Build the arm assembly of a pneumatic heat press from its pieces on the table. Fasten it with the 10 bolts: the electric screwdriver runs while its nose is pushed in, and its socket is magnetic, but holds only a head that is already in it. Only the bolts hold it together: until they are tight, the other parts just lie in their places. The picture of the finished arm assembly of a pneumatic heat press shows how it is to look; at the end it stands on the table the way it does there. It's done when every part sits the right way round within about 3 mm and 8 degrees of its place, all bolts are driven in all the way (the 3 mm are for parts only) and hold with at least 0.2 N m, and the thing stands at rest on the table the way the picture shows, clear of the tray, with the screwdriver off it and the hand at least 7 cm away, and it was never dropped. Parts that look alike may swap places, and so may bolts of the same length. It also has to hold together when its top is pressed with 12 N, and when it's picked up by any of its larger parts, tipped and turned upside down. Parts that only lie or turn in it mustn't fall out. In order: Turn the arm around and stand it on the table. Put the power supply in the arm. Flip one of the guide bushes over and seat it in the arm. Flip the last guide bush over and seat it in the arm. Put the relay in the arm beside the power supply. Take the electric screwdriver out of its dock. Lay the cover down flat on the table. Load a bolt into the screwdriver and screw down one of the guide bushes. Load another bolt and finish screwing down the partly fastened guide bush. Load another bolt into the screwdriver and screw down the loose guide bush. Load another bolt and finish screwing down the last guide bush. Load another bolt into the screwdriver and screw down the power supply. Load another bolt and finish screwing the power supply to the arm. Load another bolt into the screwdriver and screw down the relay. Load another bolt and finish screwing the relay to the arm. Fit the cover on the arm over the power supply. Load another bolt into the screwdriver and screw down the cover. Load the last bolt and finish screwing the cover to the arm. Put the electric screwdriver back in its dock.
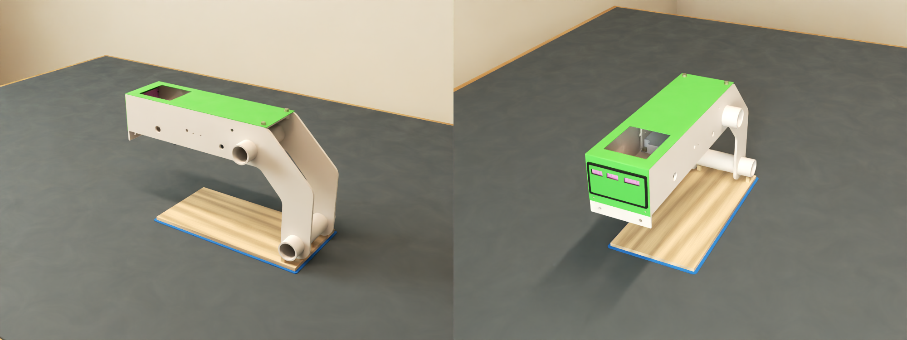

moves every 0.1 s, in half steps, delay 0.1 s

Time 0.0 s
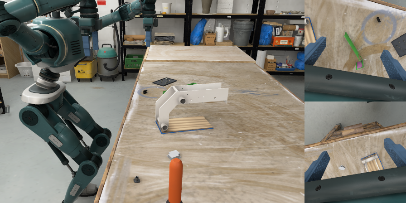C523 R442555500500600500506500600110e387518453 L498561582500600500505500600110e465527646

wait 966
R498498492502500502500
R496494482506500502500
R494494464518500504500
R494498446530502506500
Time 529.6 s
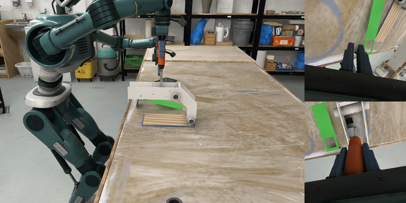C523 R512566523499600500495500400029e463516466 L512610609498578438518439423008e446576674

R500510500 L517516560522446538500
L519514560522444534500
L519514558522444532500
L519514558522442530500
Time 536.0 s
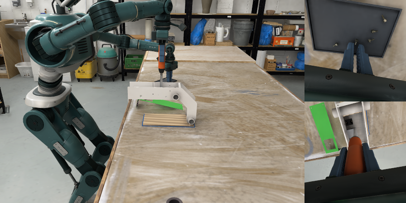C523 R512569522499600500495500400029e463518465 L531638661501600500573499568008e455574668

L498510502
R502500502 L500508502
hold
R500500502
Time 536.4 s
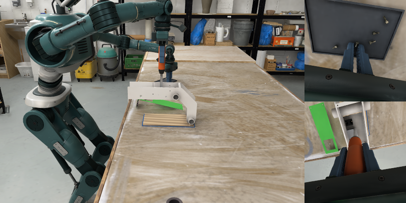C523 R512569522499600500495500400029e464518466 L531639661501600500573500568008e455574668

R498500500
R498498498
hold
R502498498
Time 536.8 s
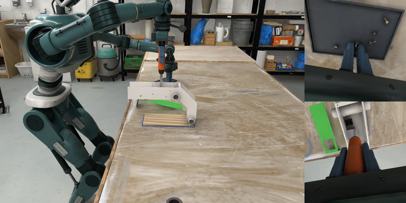C523 R512569522499600500495500400029e463518465 L531639661501600500573500568008e455574668

hold
R502500500
R502500502
R500502502
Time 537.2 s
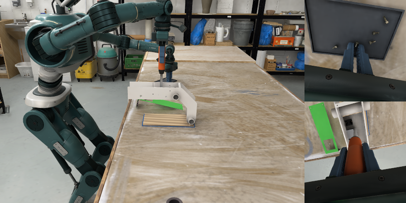C523 R512570522499600500495500400029e464518465 L531639661501600500573500568008e455574668

hold
hold
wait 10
R500500502
R500502502
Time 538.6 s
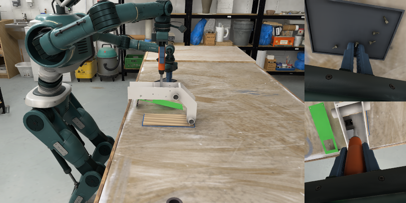C523 R512570522499600500495500400029e464518465 L531639661501600500573500568008e455574668

R502506500 L500502500500500500492
R502508500
R502510500
R500512500
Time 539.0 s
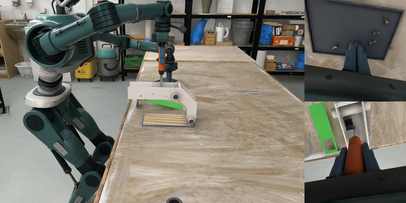C523 R512571522499600500495500400029e464519465 L531639661501600500573500568002e455574668

R500512500e498498498
hold
R500510500 L500500502
L500492500500502500500
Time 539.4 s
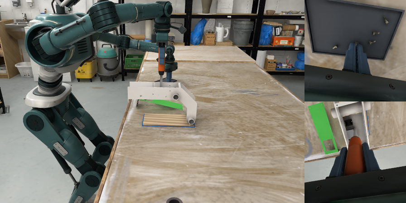C523 R512571522499600500495500400029e463518465 L531639661501600500573500568002e455574668

R502512500 L500482500
L500468494496510500500
L496458484492522500500
R500512500 L494454472488536498500
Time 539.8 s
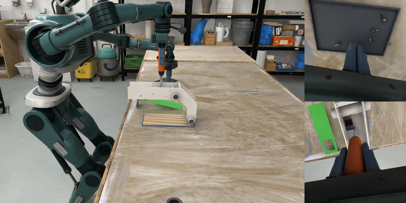C523 R512571522499600500495499400029e464518465 L530633659501600497579501562002e454572669

L492458464484550496500
R502512500 L488464454480558496500
R502512500 L483470446478562494500
L481474442478562490500
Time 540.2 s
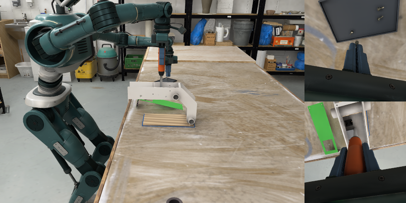C523 R512572522499600499495499400029e464518465 L527625650501599484597503525002e452571672

L481476440478562488500
R502512498 L483476440476564486500
R502514498 L485478440476564484500
L485480438476562480500
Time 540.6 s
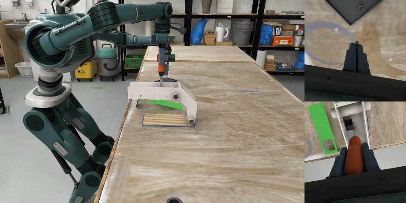C523 R512572522499600500496500400029e464518465 L522620637500594467598493479002e450571674

L485480436478560478500
L483484438478558476500
R502512500 L483484436476558472500
L483484438476556470500
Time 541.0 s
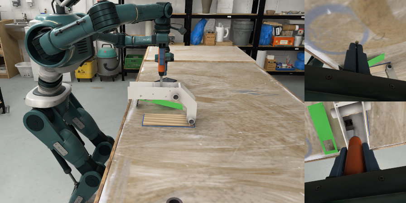C523 R512572522499600500496500400029e464519465 L518616623499588452577470444002e448573674

L483484438476556468500
L483484440476554466500
L483484438476554464500e494524492
L483486438478550462500
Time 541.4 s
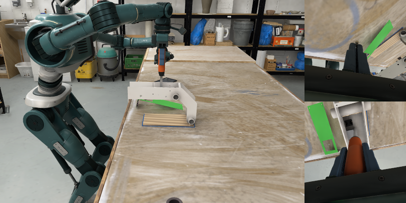C523 R512572522499600500496500400029e464519465 L514612611498579439539444427002e446577673

L481486438478548460500
L481484438476548458500
L481484438476548456500
L483484440476544454500
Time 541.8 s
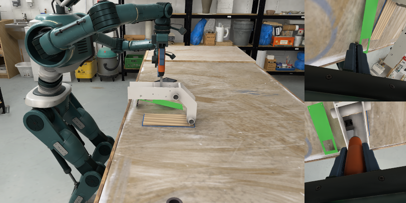C523 R512572522499600500496500400029e464519465 L509609598497568427493427432002e445582672

L483486442476542454500
L483484440477540452500
L485486440477538450500
L485486438475536446500
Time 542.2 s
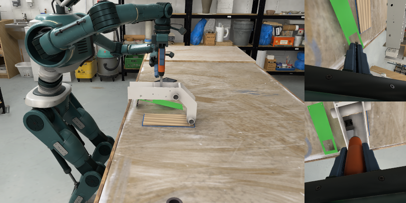C523 R512572522499600500496500400029e464519465 L505606585496556417449428453002e444588668

L487486440475534446500
L487486438477532444500
L487488436477530444500
L487486438477526442500
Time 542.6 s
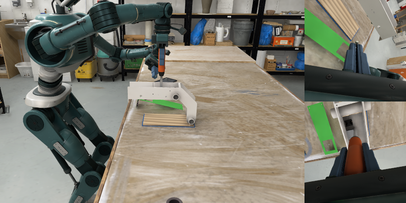C523 R512572522499600500496500400029e464519465 L502603572496542409415450481002e444595662

L487484440477524442500
L487486442477522444500
L489488448479518452500
L492494460484512462500
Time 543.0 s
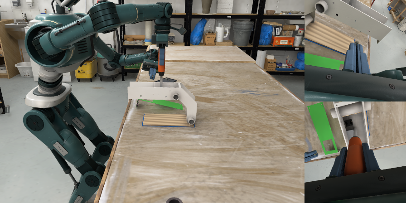C523 R512572522499600500496500400029e464519465 L500601560495528404401486501002e443602654

L496498474490506474500
L498500486494504486500
hold
hold
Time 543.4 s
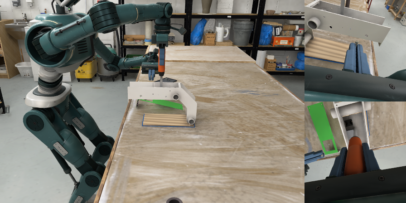C523 R512572522499600500496500400029e464519465 L499600556495524403400500505002e442605651

hold
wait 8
R502506500
R502500500
R500488500
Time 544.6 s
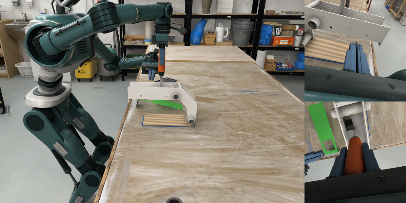C523 R512571522499600500496499400029e464518465 L499600556495524403400499505002e443605651

R500474500
R500448502
R498426504
R494420514
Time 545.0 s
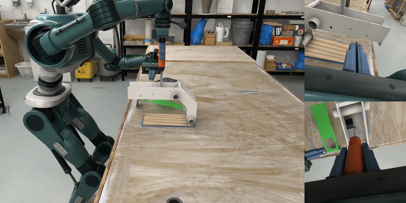C523 R512562523499600500495500400029e463515467 L499600556495524403400499505002e443605651

R490424526
R481436550498500498500
R473446574
R467468590
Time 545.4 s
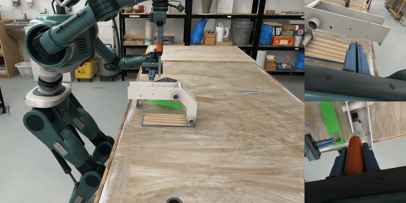C523 R508548532500600499495499400029e463508475 L499600556495524403400499505002e443605651

R463486598e505476564
R465510590
R469526578
R477538556
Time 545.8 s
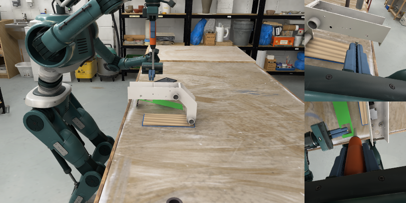C523 R501549551500600499495499400029e464505487 L499600556495524403400499505002e443605651

R486540536
R494530518
R498518506
R500508500
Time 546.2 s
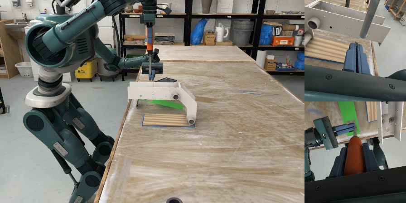C523 R499556557500600499495499400029e466507490 L500600556495524403400499505002e443605651

hold
hold
R500498500
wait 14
R500500500
R504502500
R506506500
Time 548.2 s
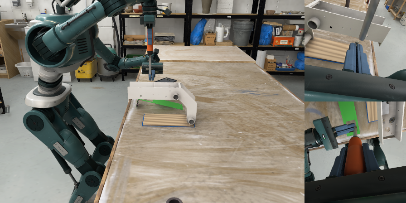C523 R499557556500600499495499400029e466507490 L499600556495524403400499505002e443605651

R508508500
R506508500500494500500
R504506500500480500500
R500504502500464500500
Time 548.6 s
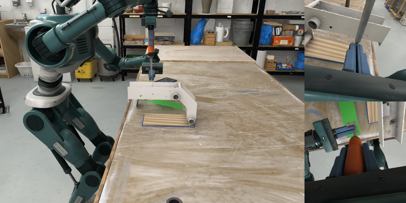C523 R500558556500600499499499400029e467509490 L500600556495524403400499505002e443605651

R500502500500450500500
R500500500500442500500
R500500498500438500500
R500500498500436500500 L500498500
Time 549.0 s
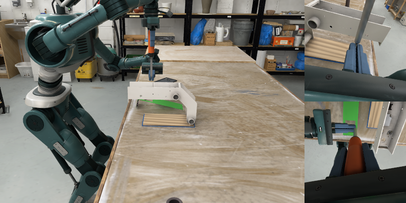C523 R501559557500600498536499407029e469511490 L500601556495524403400499505002e443605651

R500500498500438500500
R502500500500438500500
R502498500500438500500
R500498502500436498500
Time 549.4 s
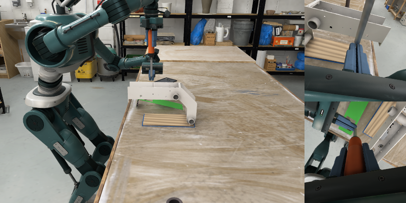C523 R501559557500600499574499432029e470514489 L500600556495524403400499505001e443605651

R498500502500436498500e502504498
R498500502500438500500
R498500500500438500500
R500500500500442500500
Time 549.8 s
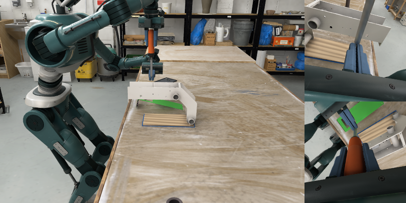C523 R500559557501600499596499472029e471516489 L499600556495524403400499505001e443605651

R500500500500452500500
R500500500500466500500
hold
R500500500502496500500
